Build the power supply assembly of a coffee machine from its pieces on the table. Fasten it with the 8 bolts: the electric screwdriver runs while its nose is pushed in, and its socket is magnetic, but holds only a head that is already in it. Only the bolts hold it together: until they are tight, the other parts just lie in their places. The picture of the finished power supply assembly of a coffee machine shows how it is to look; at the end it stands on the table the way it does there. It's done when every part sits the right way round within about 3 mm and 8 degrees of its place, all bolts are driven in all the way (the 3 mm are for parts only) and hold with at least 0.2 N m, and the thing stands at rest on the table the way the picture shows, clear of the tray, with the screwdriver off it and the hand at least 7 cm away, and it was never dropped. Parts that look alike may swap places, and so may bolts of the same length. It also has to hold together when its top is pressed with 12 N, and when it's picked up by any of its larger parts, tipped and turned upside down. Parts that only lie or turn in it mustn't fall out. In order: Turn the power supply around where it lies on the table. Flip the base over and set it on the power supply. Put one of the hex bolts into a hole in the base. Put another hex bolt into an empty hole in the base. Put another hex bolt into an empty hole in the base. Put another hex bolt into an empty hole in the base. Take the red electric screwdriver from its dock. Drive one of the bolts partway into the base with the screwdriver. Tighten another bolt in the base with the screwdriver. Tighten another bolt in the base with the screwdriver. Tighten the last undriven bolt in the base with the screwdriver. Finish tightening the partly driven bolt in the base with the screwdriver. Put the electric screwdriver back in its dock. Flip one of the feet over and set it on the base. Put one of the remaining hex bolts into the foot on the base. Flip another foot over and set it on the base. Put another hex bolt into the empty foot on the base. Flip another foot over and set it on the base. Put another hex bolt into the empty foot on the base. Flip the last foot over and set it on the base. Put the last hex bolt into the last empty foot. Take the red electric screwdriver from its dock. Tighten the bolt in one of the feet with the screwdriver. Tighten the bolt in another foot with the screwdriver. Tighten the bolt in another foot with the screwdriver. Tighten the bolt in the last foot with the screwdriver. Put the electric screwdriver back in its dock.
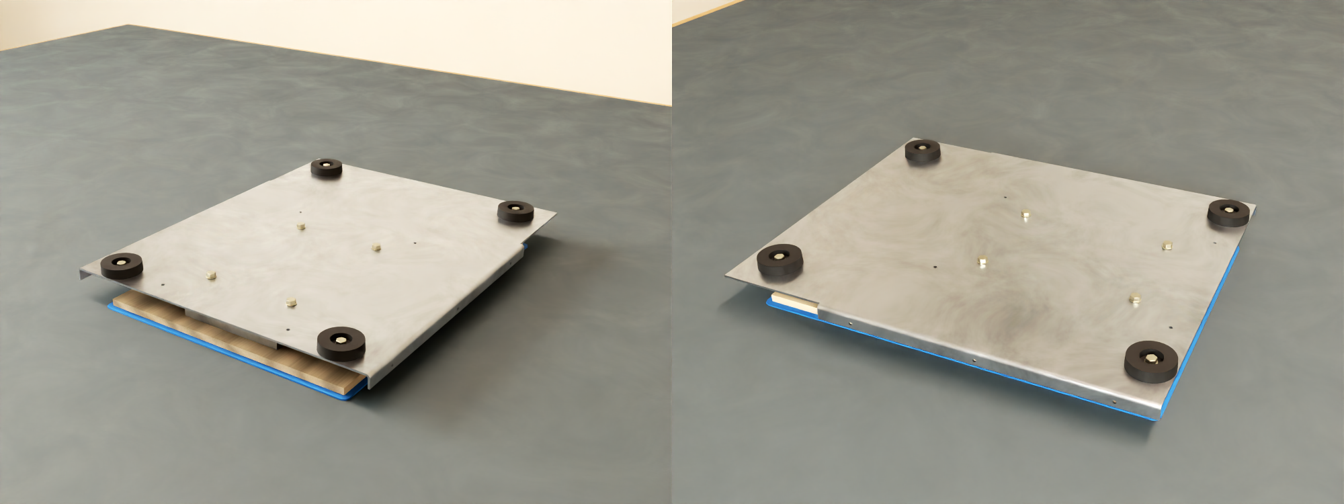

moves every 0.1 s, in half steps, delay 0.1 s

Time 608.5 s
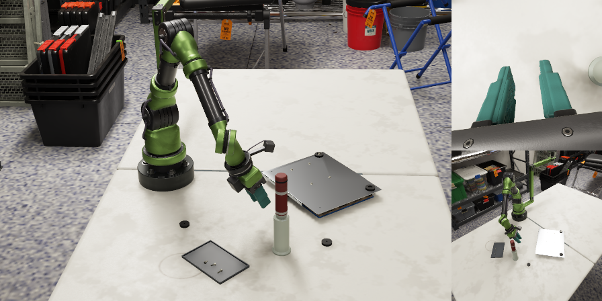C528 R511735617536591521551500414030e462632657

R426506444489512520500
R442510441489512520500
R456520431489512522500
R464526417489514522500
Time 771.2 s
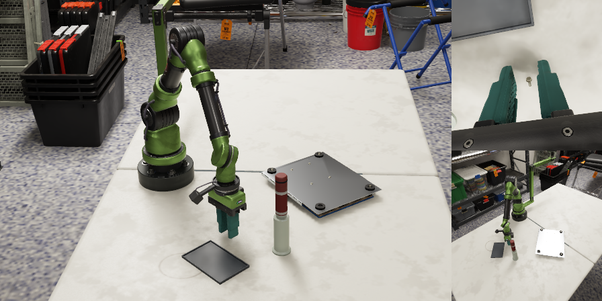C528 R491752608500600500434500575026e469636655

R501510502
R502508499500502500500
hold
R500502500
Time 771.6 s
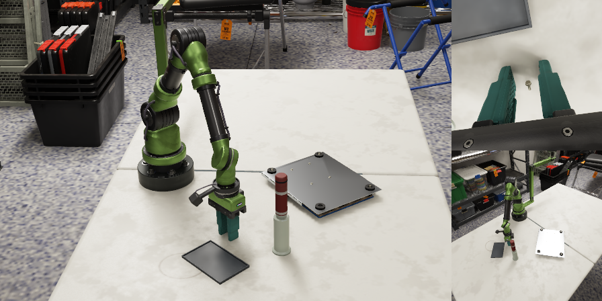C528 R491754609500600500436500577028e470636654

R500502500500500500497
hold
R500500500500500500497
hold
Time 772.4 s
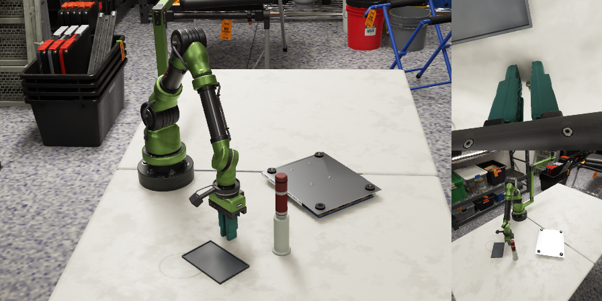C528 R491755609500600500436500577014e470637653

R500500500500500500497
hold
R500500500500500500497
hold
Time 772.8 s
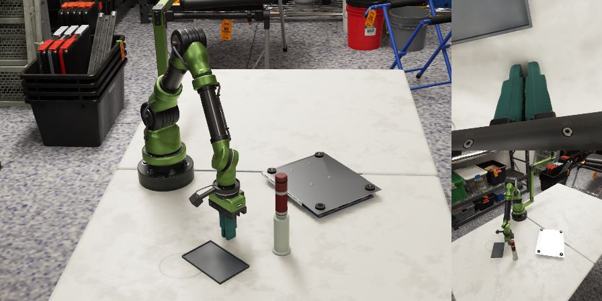C528 R491755609500600500436500577007e470637653

hold
R500500500500500500508
hold
hold
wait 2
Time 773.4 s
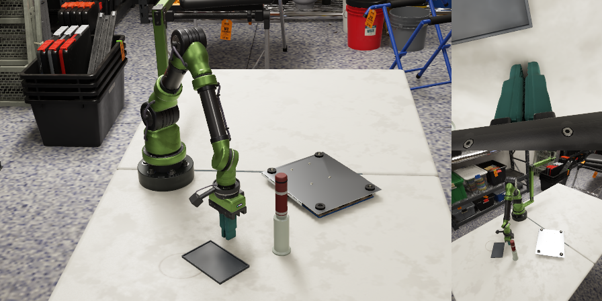C528 R491755609500600500436500577006e470637653

hold
hold
hold
hold
hold
hold
hold
hold
hold
hold
R500500500500500500508
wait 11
R500500500500500500490
R500492500
R501484502
R507474502497498503500e507490525
R516468506494496508500
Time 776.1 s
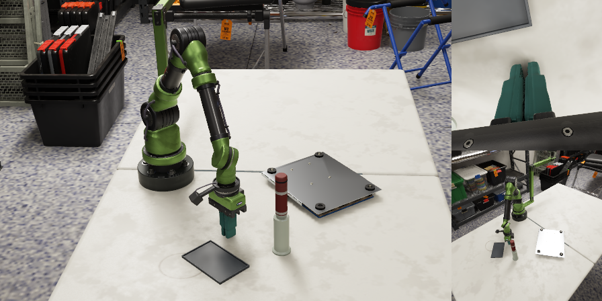C528 R491753609500600500436500577006e470636655

R532474510487494514500
R543484511483492519500
R549490513479492522500
R554492514477492523500
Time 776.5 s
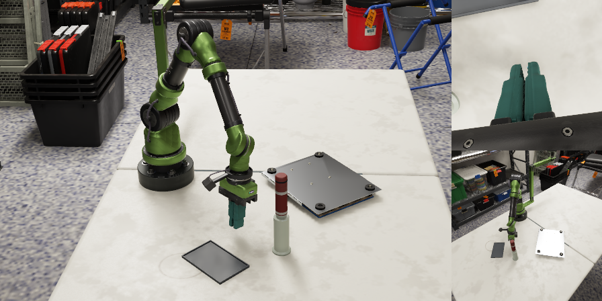C528 R497747611490599491433500574006e476635663

R554492514475490523500
R553490512475490523500
R554490514475490522500
R554492516475490522500
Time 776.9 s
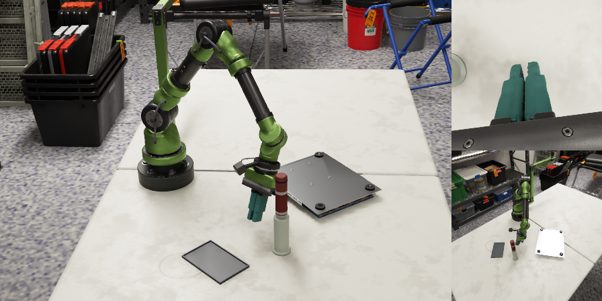C528 R509745614474593473428500569006e488639673

R556490515475490522500
R559488517475490522500
R557488517474490520500
R555490518474490520500
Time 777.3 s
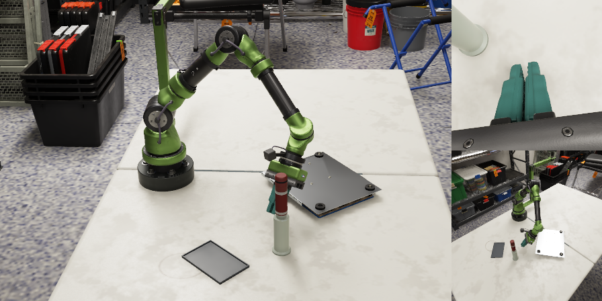C528 R522743617462580454423500563006e499646683

R555488518472490520500
R557486519472490518500
R557486519472490518500
R557486517472490518500
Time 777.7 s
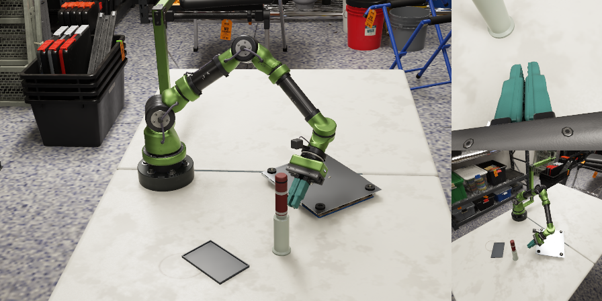C528 R534740621455562436418500557006e508658693

R555486518471490516500
R553486520473490516500
R545488519477492515500
R535492513482494511500
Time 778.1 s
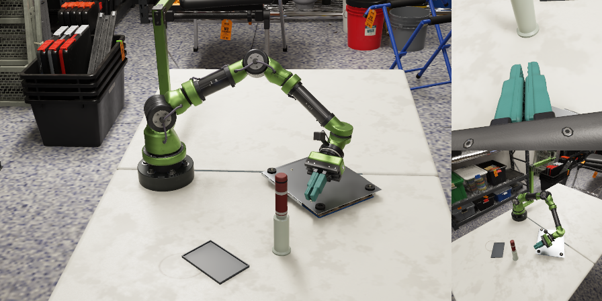C528 R546737626454541421414500551006e515672701

R520506505489496505500
R509522502494498502500
R502522499
R499516498
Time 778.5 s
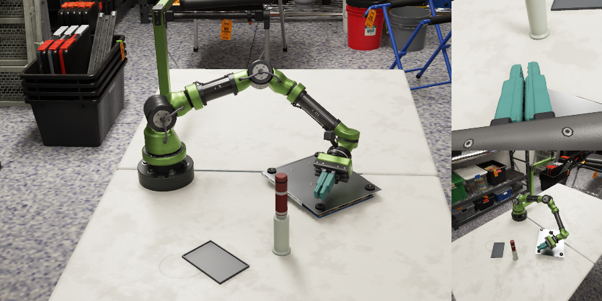C528 R551738627454530416412500548006e517681703

R500510500
R502506499
hold
hold
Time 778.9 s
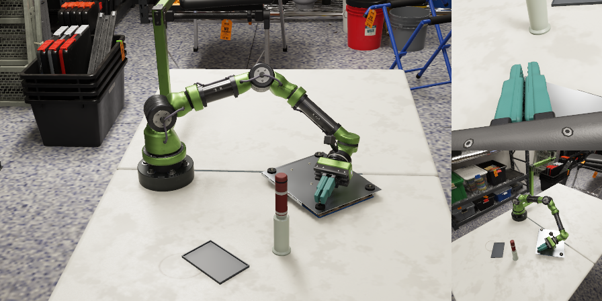C528 R552741627454530416412500548006e518682703

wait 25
R500502500
R498504501
R498504501
hold
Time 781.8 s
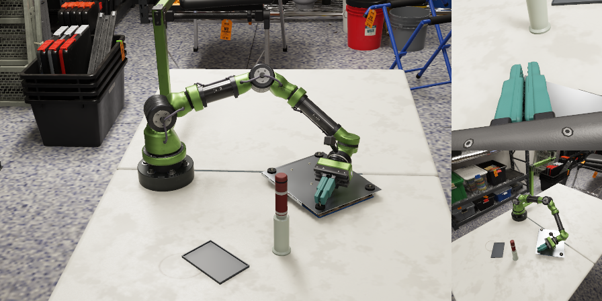C528 R551741627454530416412500548006e518683703

R502502501
R502504501
hold
R500502500
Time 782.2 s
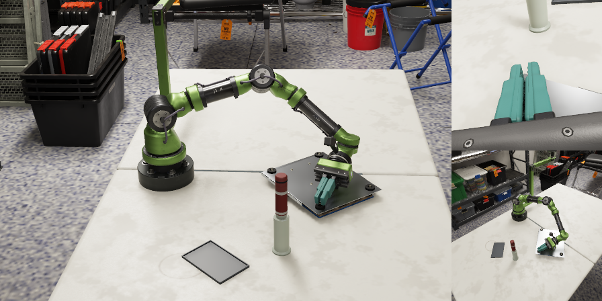C528 R552742627454530416412500548006e518683703

R500502500
R500502500
hold
R498504501
hold
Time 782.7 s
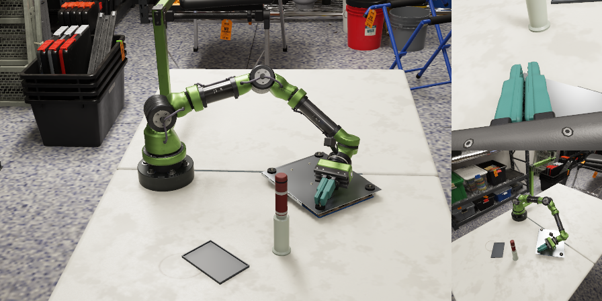C528 R552742627454530416412500548006e518683703

hold
R501498498
hold
R502498499
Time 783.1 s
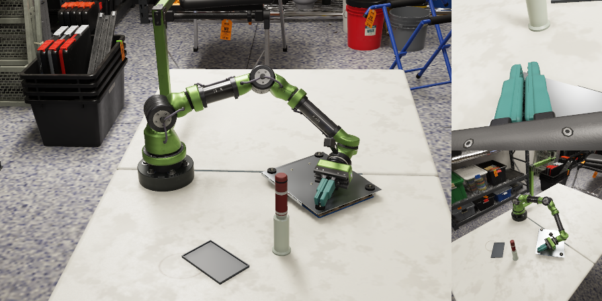C528 R552743627454531416412500548006e518683703

R502500499
R502500499
R501500502
hold
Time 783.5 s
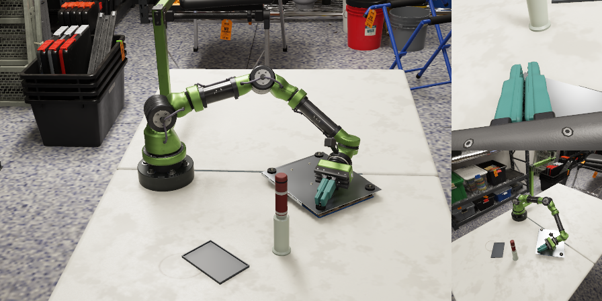C528 R552743627454530416412500548006e518684703

hold
R498500501
hold
R500502500
hold
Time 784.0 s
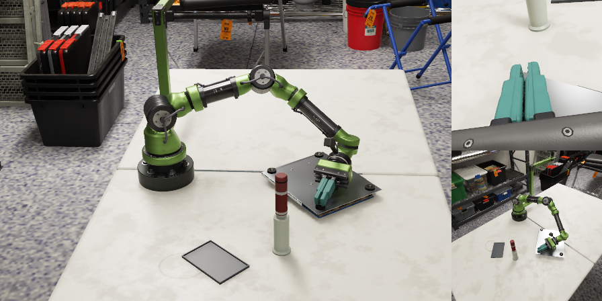C528 R552743628454530416412500548006e518683703

hold
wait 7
R500502500
R500502500500500500524
hold
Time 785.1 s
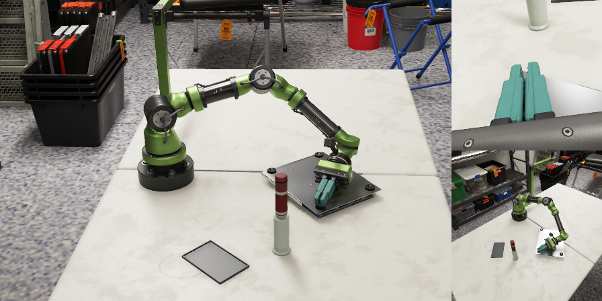C528 R552743627454530416412500548006e518684703

hold
hold
hold
hold
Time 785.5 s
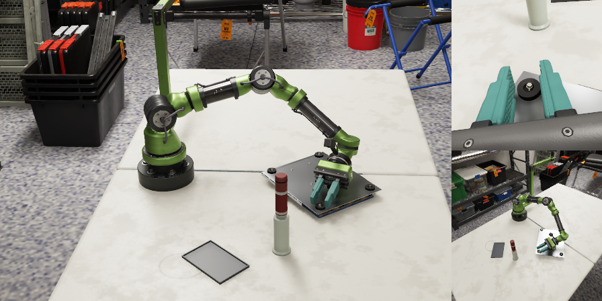C528 R552743627454530416412500548030e518684703

hold
hold
hold
hold
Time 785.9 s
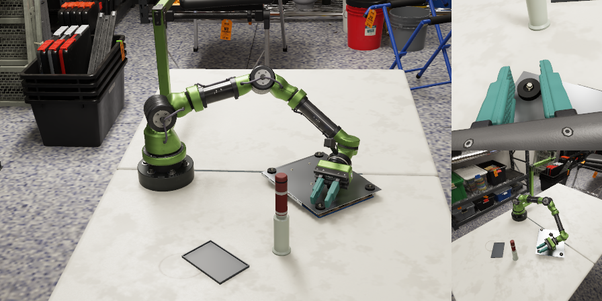C528 R552743627454530416412500548030e518684703

hold
hold
hold
hold
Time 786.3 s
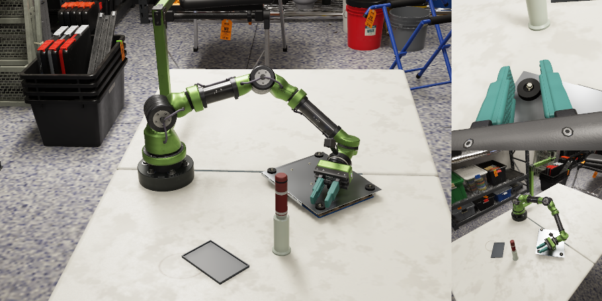C528 R552743627454530416412500548030e518684703

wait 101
R500498500
R500492500
R501484502
R504470507
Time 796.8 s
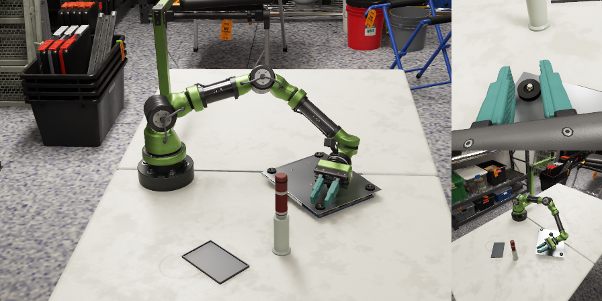C528 R552742627454531416412500548030e518683703

R507456510
R504456505
R497464497502502499500
R483466478504506499500
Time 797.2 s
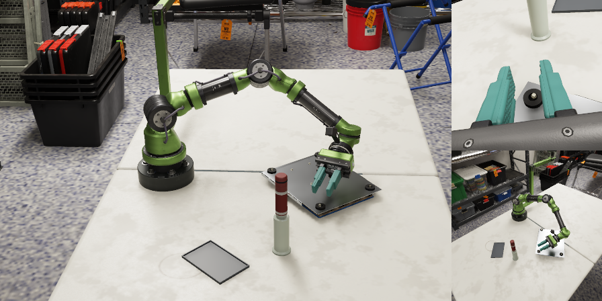C528 R553734629455531416412500548030e517679704

R469466457506510498506
R459468441507512496500
R452468432509514493530
R452466430509514493500
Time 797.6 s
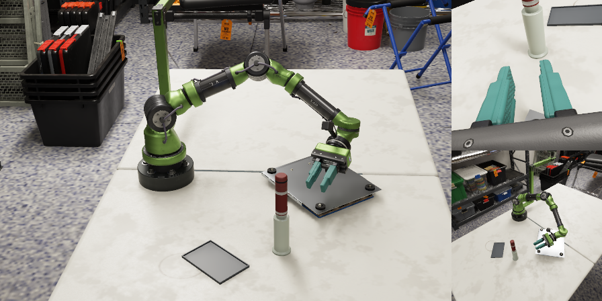C528 R547727620450535421416500554030e515671699

R452464430509514495500
R458466439507512496500
R463470450505510496500
R468486459503508497500
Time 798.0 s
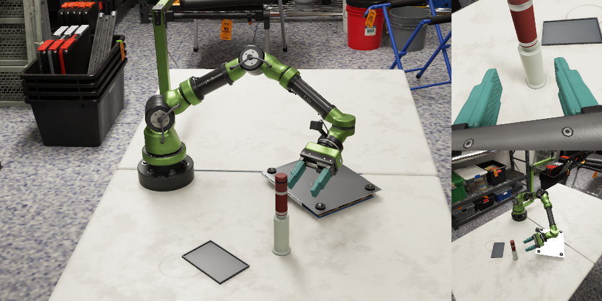C528 R536719606444542429422500562060e512663689

R471504464
R478510473
R483510482
R492506492
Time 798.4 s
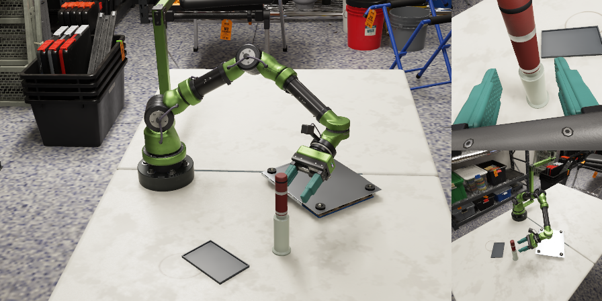C528 R530718598442544432424500565060e511661685

R498502499
hold
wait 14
R499500498
R496504493
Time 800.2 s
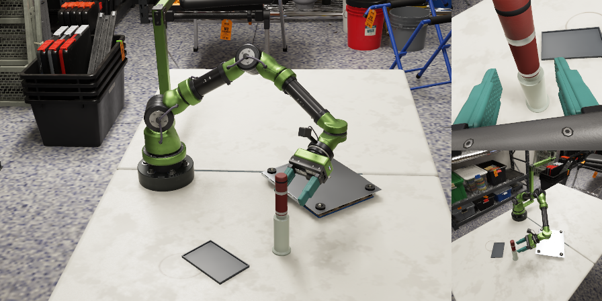C528 R528719597442544432424500565060e510661684

R490508486
R480514479
R473518470
R472520468
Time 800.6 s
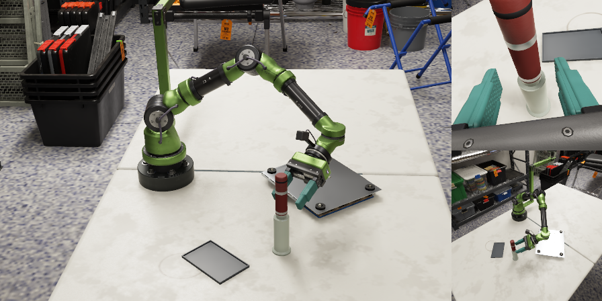C528 R526721594442544432424500565060e510661683

R475520470
R480516474
R485512483
R489508489
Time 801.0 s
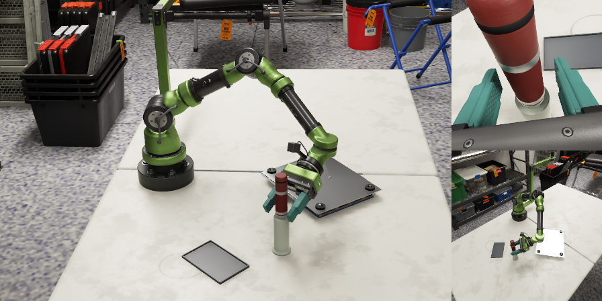C528 R520725587442544432424500565060e510662679

R492506494
R497504497
hold
hold
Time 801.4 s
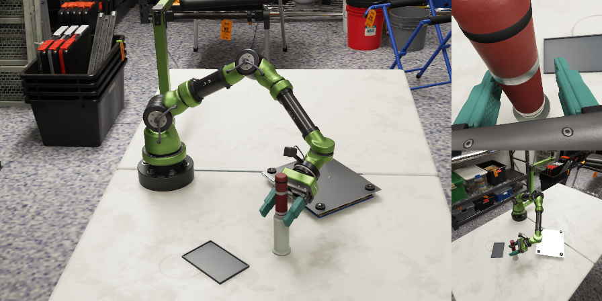C528 R519727585442544432424500565060e510662678

R500498500500500500460
R500498500500500500460
R500500500500500500460
hold
R500500500500500500460
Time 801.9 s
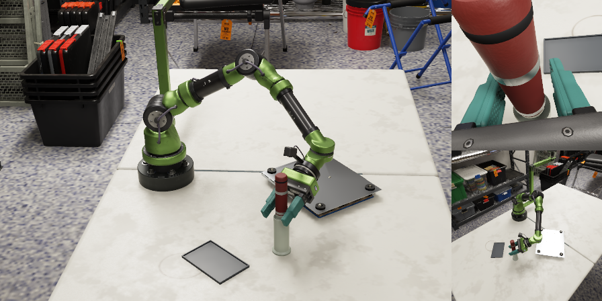C528 R519726585442544432424500565043e510662678

R500500500500500500464
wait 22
R500492500
R498482501
R496460501
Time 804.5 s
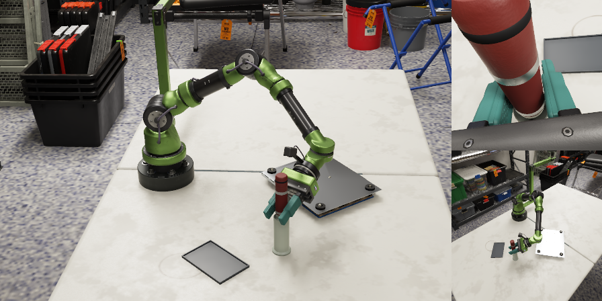C528 R519726585442544432424500565034e510662678

R499438502
R502420501
R504410499
R501414498
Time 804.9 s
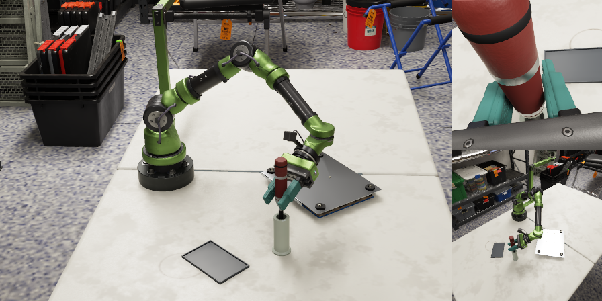C528 R518714586442544431424500564034e507656680

R500426500
R502448514500496500500
R504470536500492500500
R510486557498486501500
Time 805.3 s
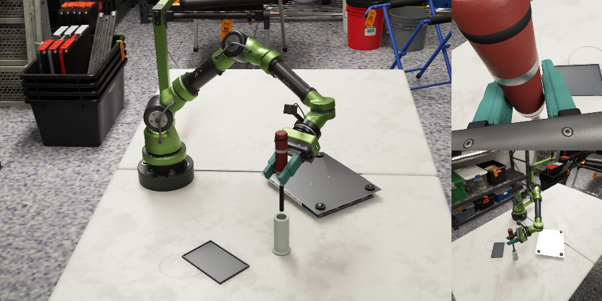C528 R519698587443544431423500564034e502649682

R517498574500482500500
R516506587500480500500
R513512592500478500500
R512520596500478500500
